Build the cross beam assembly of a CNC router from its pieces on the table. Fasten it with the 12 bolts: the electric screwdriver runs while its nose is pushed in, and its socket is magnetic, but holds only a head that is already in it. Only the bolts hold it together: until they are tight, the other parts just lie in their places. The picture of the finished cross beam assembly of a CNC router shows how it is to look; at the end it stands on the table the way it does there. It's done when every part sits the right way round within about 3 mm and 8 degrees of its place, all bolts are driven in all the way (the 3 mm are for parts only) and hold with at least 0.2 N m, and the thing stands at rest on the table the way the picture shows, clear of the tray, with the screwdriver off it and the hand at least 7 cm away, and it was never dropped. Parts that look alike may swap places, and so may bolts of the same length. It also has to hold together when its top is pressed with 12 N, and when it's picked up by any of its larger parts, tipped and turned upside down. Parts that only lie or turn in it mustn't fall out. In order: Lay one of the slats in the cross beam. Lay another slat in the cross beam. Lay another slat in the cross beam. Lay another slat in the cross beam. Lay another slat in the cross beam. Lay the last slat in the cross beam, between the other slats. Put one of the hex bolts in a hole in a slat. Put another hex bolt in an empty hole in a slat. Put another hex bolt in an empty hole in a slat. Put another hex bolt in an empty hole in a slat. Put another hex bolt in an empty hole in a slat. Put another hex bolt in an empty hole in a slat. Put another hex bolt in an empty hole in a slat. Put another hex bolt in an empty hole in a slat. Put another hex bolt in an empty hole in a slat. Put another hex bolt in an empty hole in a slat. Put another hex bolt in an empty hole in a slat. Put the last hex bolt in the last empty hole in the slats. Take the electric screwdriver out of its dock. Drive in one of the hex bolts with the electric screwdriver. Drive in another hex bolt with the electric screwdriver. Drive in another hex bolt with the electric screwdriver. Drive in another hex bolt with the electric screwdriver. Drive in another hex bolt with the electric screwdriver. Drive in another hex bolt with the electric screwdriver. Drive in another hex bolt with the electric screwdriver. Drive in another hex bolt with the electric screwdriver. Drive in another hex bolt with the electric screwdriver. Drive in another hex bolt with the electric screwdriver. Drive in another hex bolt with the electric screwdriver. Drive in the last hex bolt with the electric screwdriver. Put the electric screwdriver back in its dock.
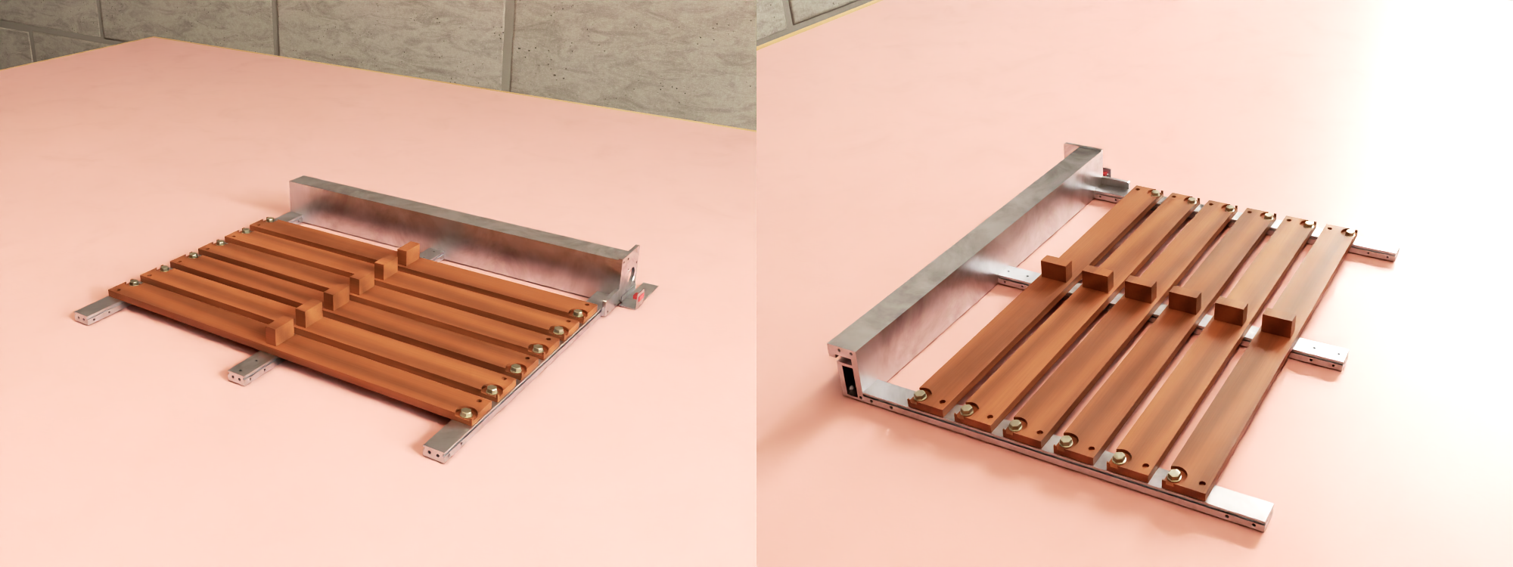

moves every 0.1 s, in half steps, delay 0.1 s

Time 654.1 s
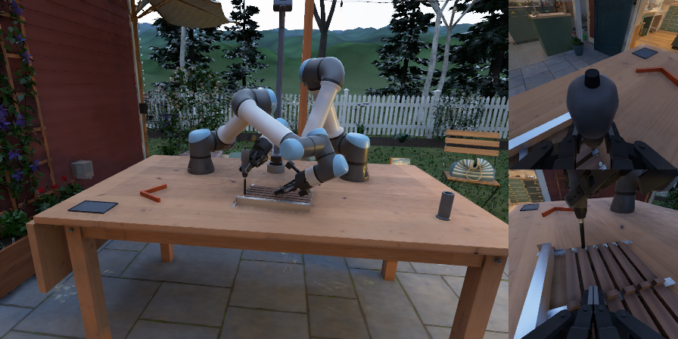C516 R526605531426553541548499588000 L491583541443557441428501570028

hold
hold
L500510500
R498508502
hold
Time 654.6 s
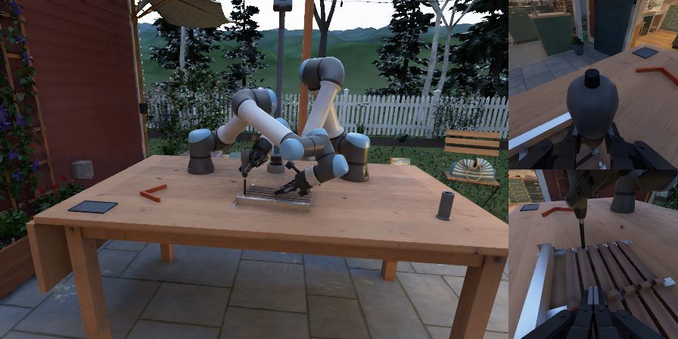C516 R526605531426553541548499588000 L491584541443556440428501569028

hold
L500510498
hold
hold
hold
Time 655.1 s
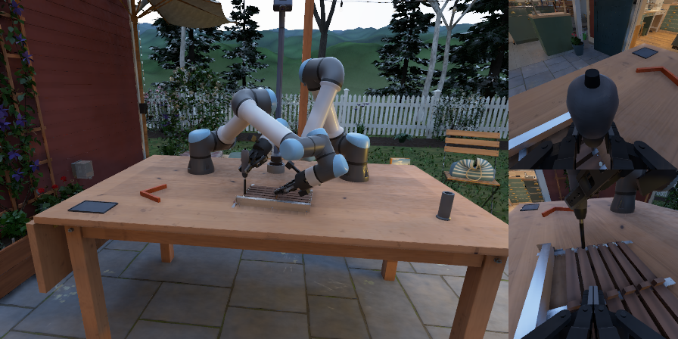C516 R526605531426553541548499588000 L491584541443557441428501570028

R498510502
hold
hold
hold
R498508502
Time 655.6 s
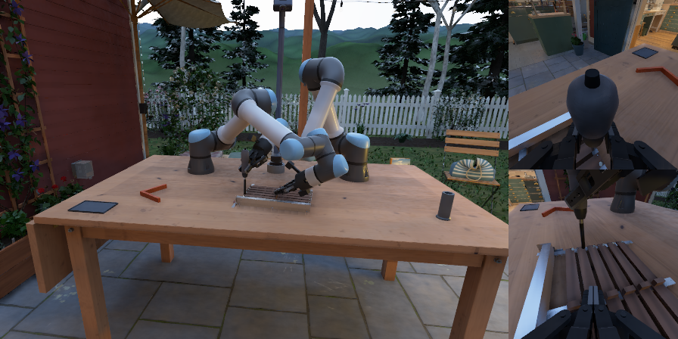C516 R526605531426553541548499588000 L491584541443557441428501570028

hold
hold
hold
hold
hold
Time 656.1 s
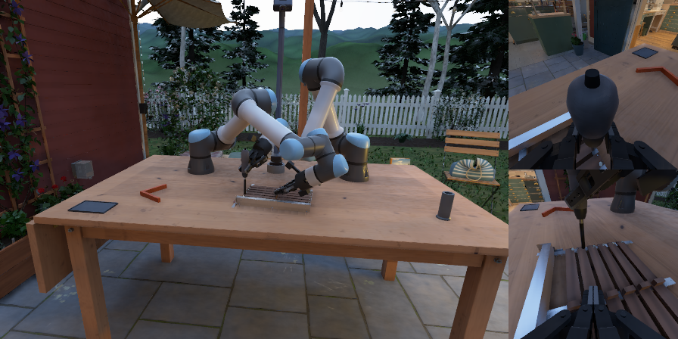C516 R526605531426553541548499588000 L491584541443557441428501570028

R498510502
hold
hold
R498508502
hold
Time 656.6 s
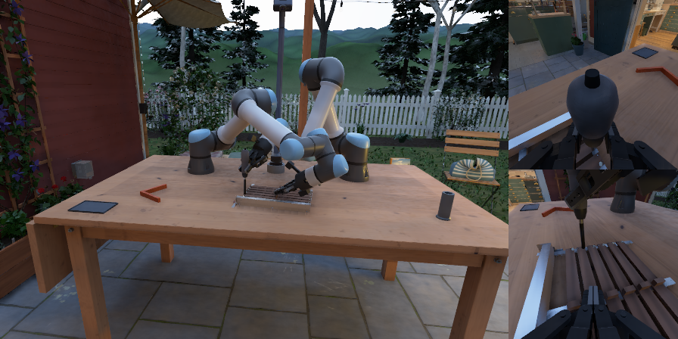C516 R526605531426553541548499588000 L491584541443557441428501570028

hold
hold
R498510502
hold
hold
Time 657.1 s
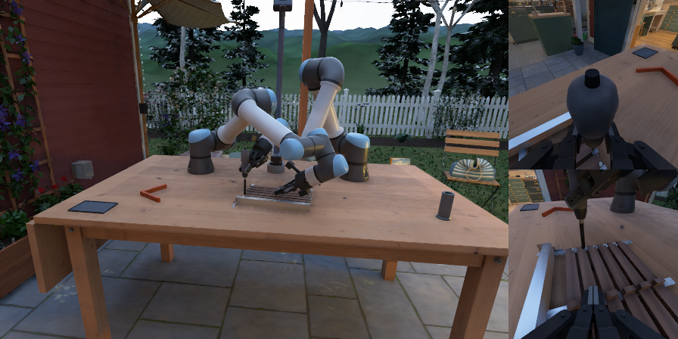C516 R526605531426553541548499588000 L491584541443557441428501570028

hold
R498508502
hold
hold
hold
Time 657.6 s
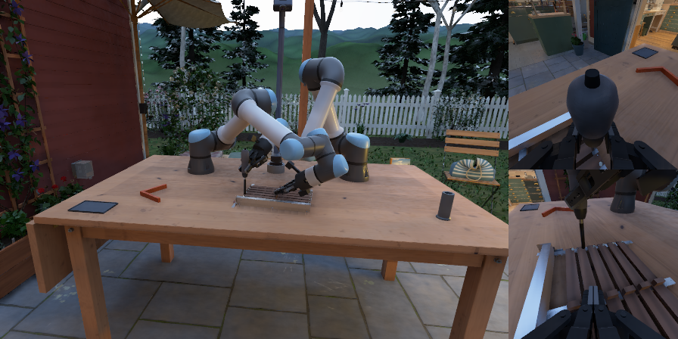C516 R526605531426553541548499588000 L491584541443557441428501570028

R498510502
hold
hold
hold
R498508502
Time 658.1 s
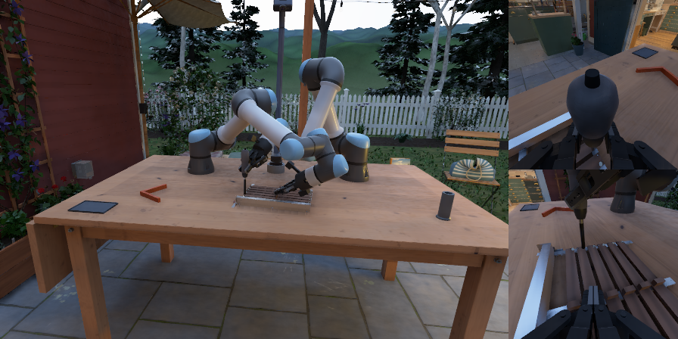C516 R526605531426553541548499588000 L491584541443557441428501570028

hold
hold
hold
R498510502
hold
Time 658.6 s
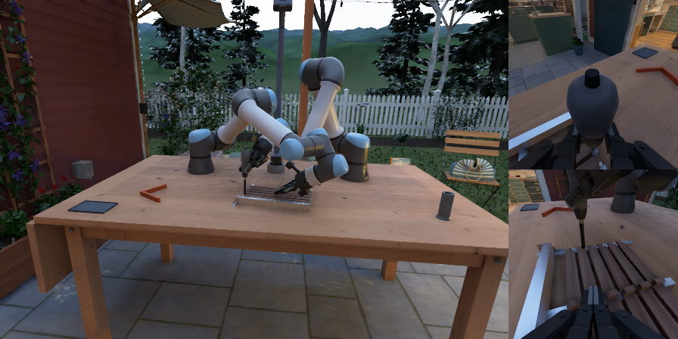C516 R526605531426553541548499588000 L491584541443557441428501570028

hold
hold
R498508502
hold
hold
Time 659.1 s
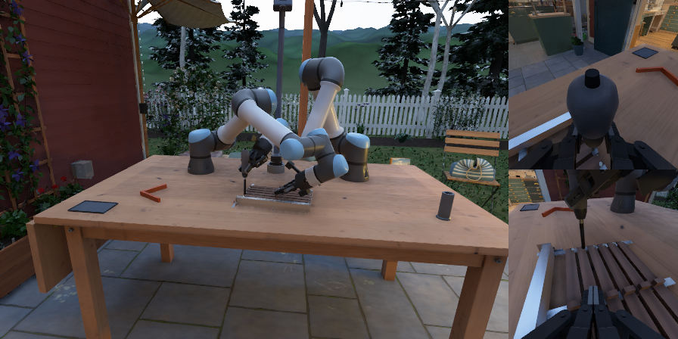C516 R526605531426553541548499588000 L491584541443557441428501570028

hold
hold
hold
hold
hold
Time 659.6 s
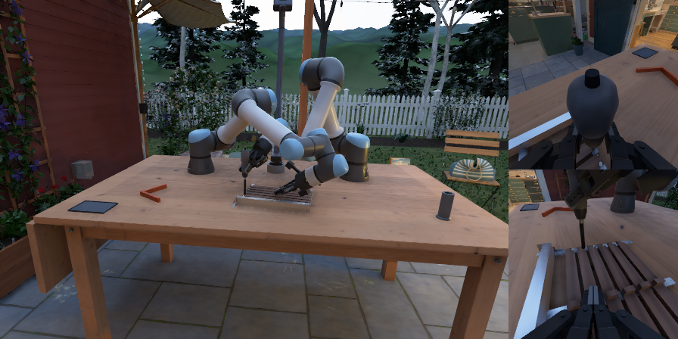C516 R526605531426553541548499588000 L491584541443557441428501570028

hold
hold
R498510502
L500504500
L500498500
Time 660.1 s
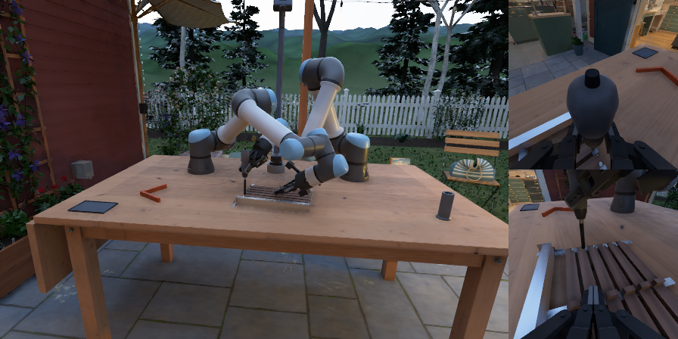C516 R526605531426553541548499588000 L491584541443557441428501570028

R498508502 L500494498
L499490496
L501488496500500502500
L505486493501500504500
L508492488501500508500
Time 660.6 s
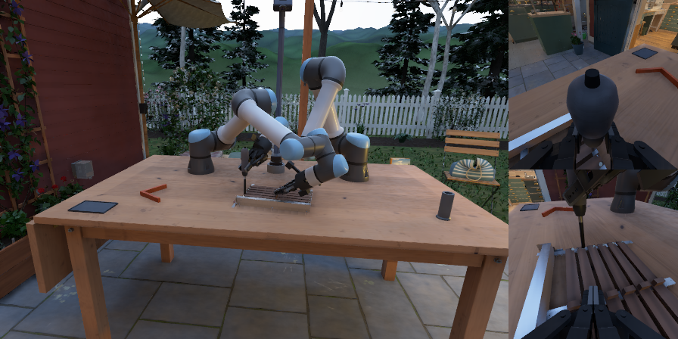C516 R526605531426553541548499588000 L492581541442557441428500570028

L511494482505500513500
L516496479505500515500
L516496477505500517500
L516498475503500518500
L514498477503500514500
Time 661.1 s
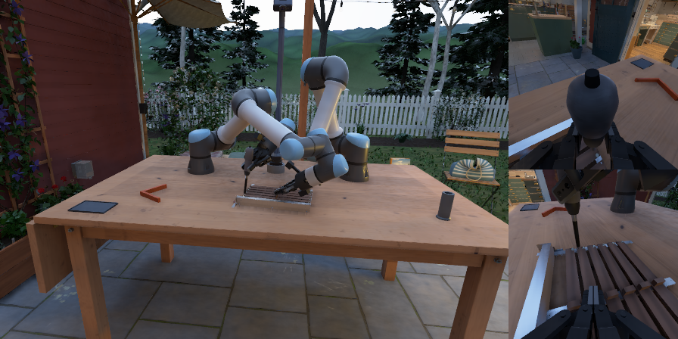C516 R526605531426553541548499588000 L495580535436551443429488569028

R498510502 L511498484502500510500
L508498490499500506500
L506500497499500504500
hold
R498508502
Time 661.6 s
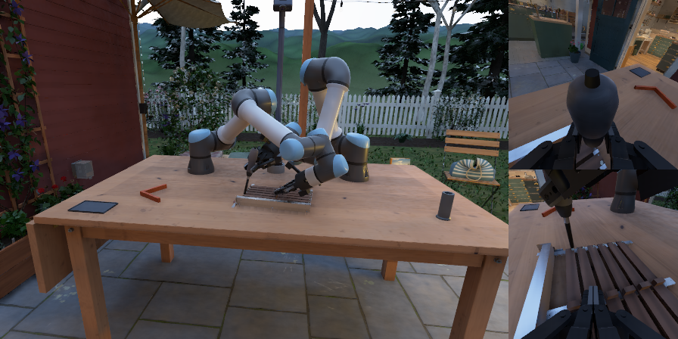C516 R526605531426553541548499588000 L497580532432546443430482569028

hold
L500498500
hold
hold
hold
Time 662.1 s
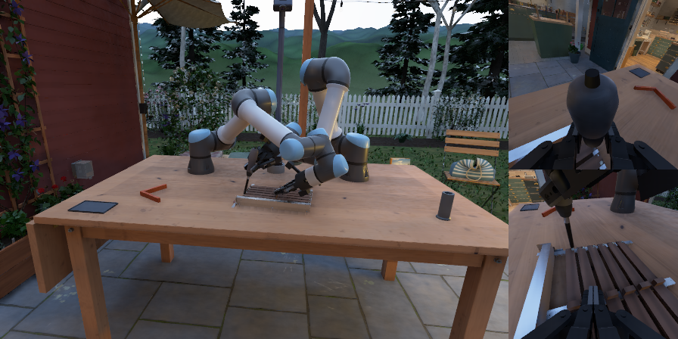C516 R526605531426553541548499588000 L497580532432546443430482569028

hold
hold
hold
hold
hold
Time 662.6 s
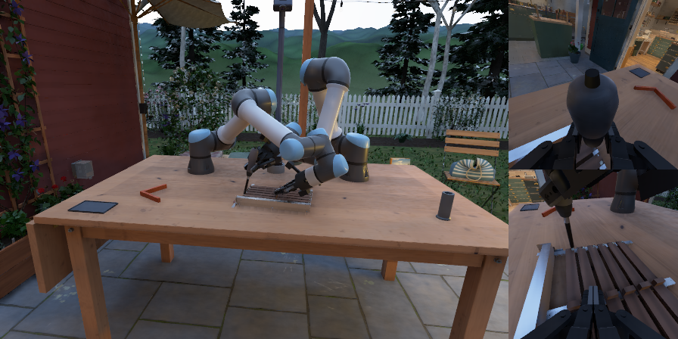C516 R526605531426553541548499588000 L497580532432546443430482569028

L498502500
L498504500
L496506501
L496510501
L498510500
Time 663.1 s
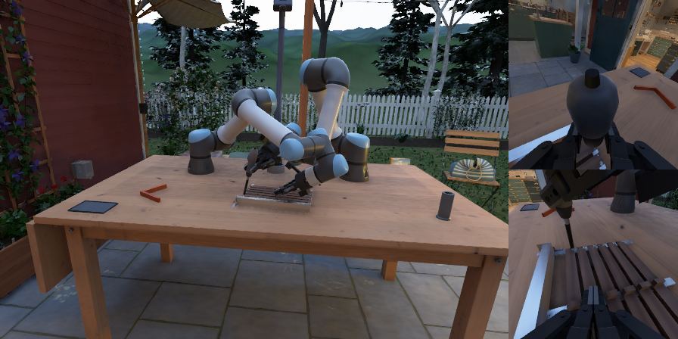C516 R526605531426553541548499588000 L497581532432546443430482569028

L500506500
L500502502
L500502502
hold
L498502500502500498500
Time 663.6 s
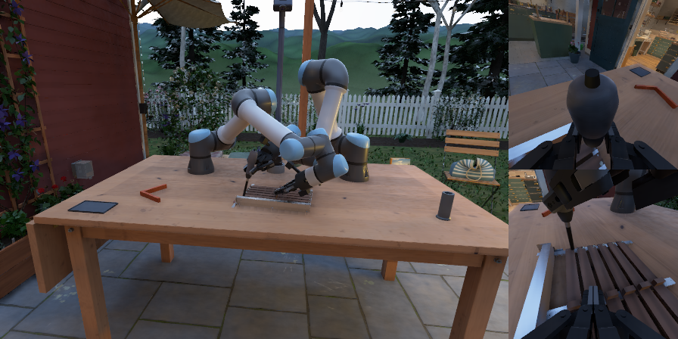C516 R526605531426553541548499588000 L497582533432546443430482569028

L496502501501500494500
R498510502 L493500503498500490500
L489500504498500488500
L489498504497502486500
L488500502497502486500
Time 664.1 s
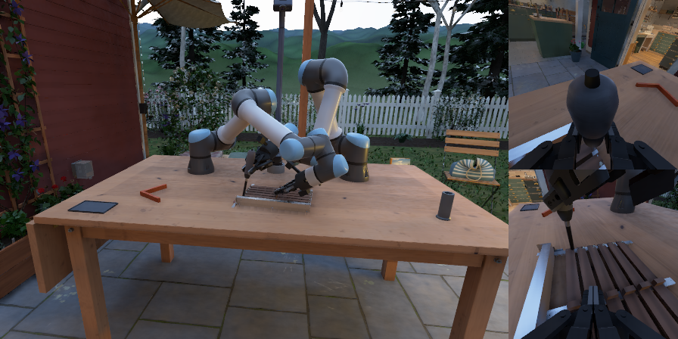C516 R526605531426553541548499588000 L494582533435549442429488569028

R498508502 L486502503497500486500
L485500505497500486500
L484500503497500486500
L488502502498500488500
L492502501497500493500
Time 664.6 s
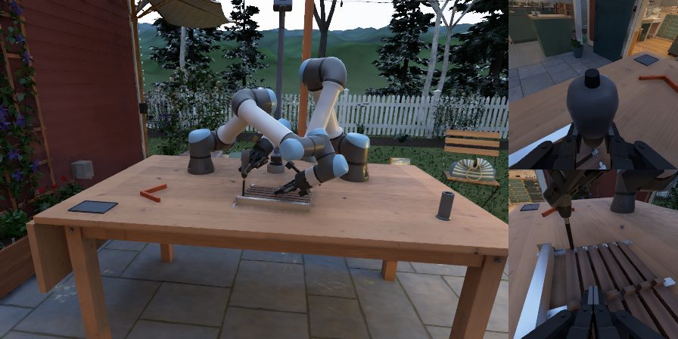C516 R526605531426553541548499588000 L490582534441556441428498570028

L496502501
R498510502 L498502500500500498500
hold
hold
R498508502
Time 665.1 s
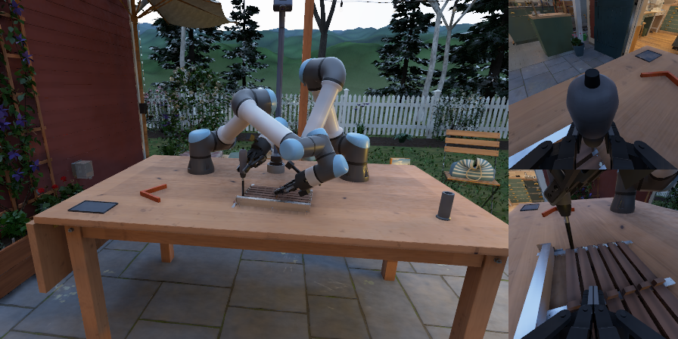C516 R526605531426553541548499588000 L490582534443557441428500570028

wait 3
L500504498
L500506498
L500506498
L500506500
L500506500
hold
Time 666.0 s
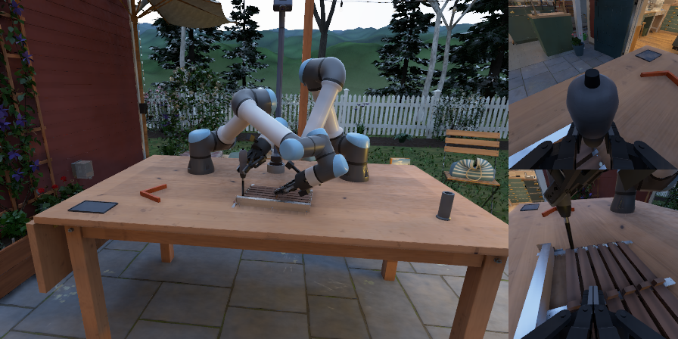C516 R526605531426553541548499588000 L490582534443557441428500570028

L500508498
hold
hold
hold
hold
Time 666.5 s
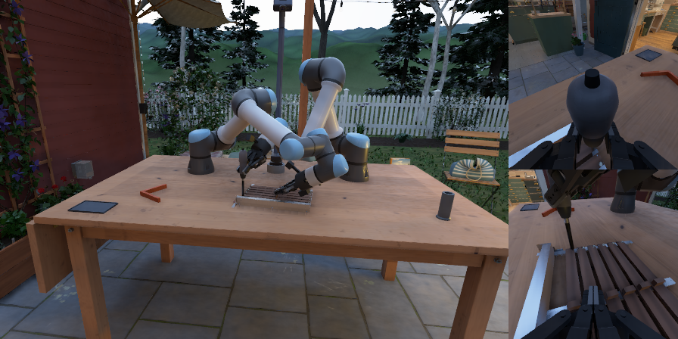C516 R526605531426553541548499588000 L490583534443557441428500570028

L500508500
hold
R498510502
hold
hold
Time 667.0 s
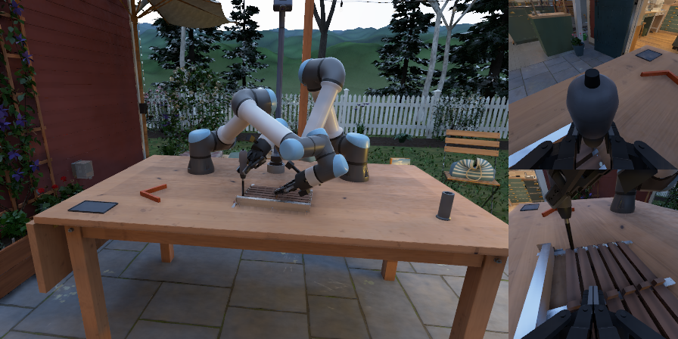C516 R526605531426553541548499588000 L490583534443557441428500570028

R498508502
hold
L500506498
L500508498
hold
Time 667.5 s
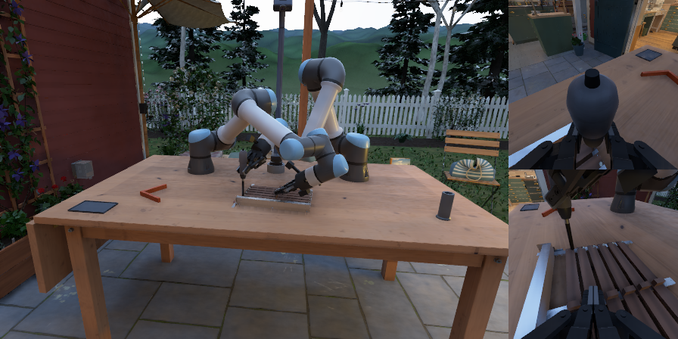C516 R526605531426553541548499588000 L490583534443557441428500570028

hold
hold
hold
hold
hold
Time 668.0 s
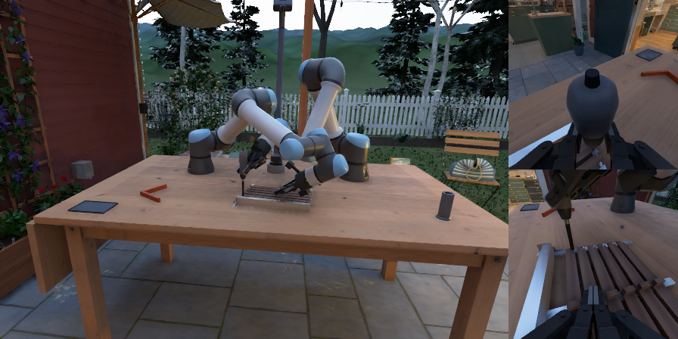C516 R526605531426553541548499588000 L490583534443557441428500570028

L500508500
hold
hold
L500506498
hold
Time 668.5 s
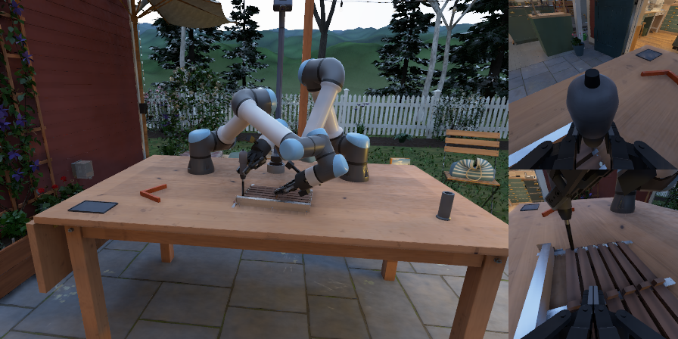C516 R526605531426553541548499588000 L490583534443557441428500570028

hold
hold
L500508500
hold
hold
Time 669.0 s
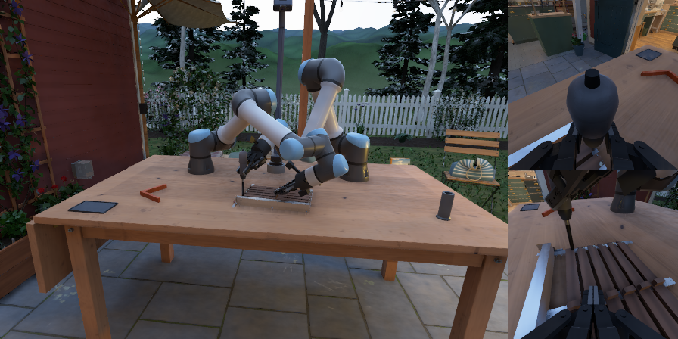C516 R526605531426553541548499588000 L490584534443557441428500570028

L500506498
hold
R498510502 L500508498
hold
hold
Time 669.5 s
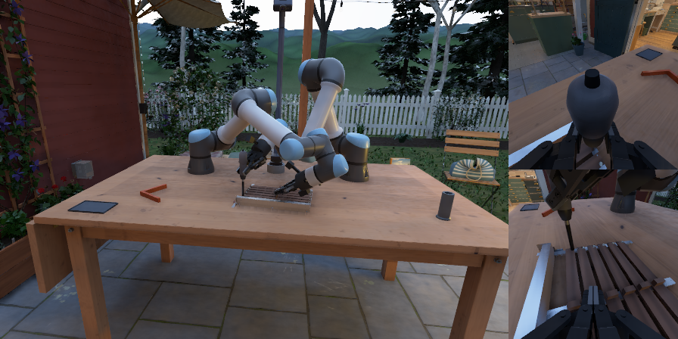C516 R526605531426553541548499588000 L490584534443557441428500570028

R498508502
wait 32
R498510502
hold
hold
hold
R498508502
hold
hold
hold
hold
hold
hold
hold
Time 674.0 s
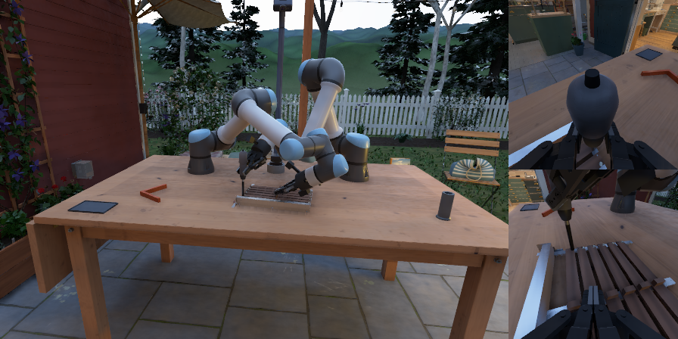C516 R526605531426553541548499588000 L490584534443557441428500570028

hold
hold
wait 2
L500506500
L500498498
R498510502 L500490498
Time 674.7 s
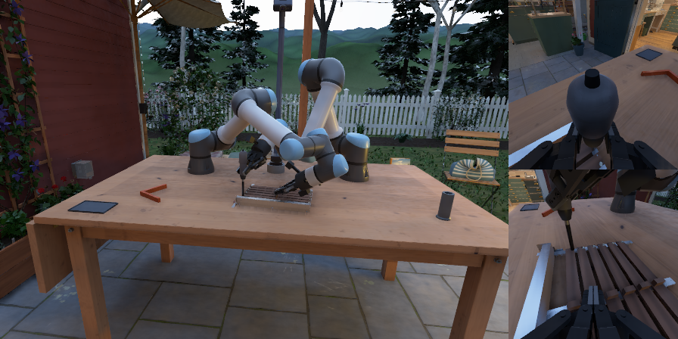C516 R526605531426553541548499588000 L490583534443557441428500570028

L500484498
L500480498
R498508502
hold
hold
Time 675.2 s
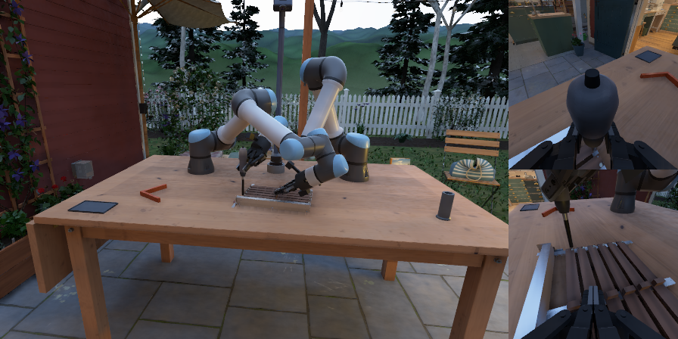C516 R526605531426553541548499588000 L489580534443557441428501570028

hold
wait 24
R498508500500502500508
R498502500
R498494498
R495478493
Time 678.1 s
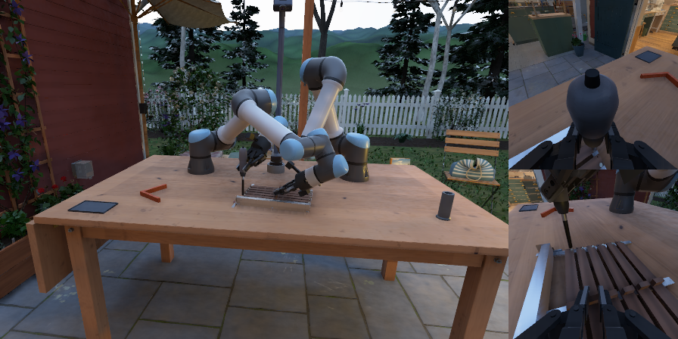C516 R526605531426553542549499587014 L489580534443557441428500570028

R493460487
R487448472497500496500
R479444455497500494500
R466452437496500491500
R454466427494500489500
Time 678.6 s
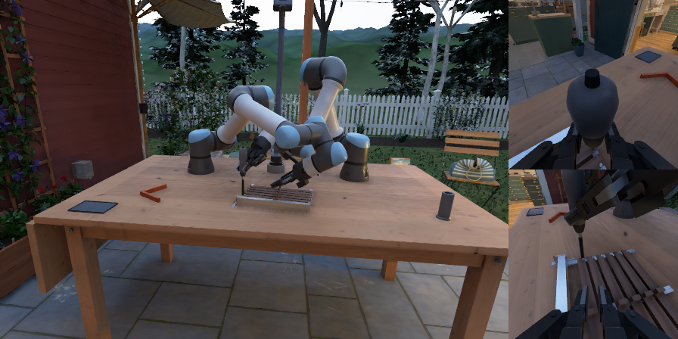C516 R521592521429557541549499587014 L489580534443557441428500570028

R441478424491500485500
R431492425488500482500
R422496433488500478500
R416492442487498476500
R411488458485498476500
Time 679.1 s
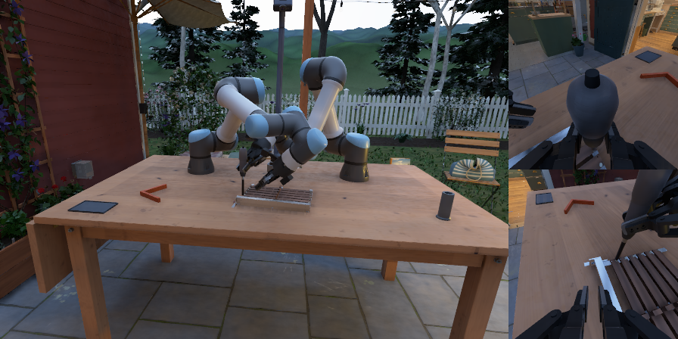C516 R502589502440572535549499587014 L489580534443557441428500570028

R405484473485498476500
R403480492485498476500
R400478509485500476500
R400480523486500478500
R404482532488500480500
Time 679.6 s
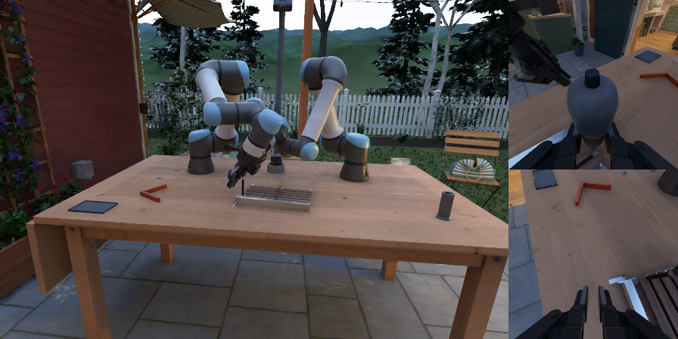C516 R478585500456586526549499587014 L489580534443557441428500570028

R410482539488498482500
R411482547489498484500
R412482553491500485500
R411482557491500485500
R411482559491500485500
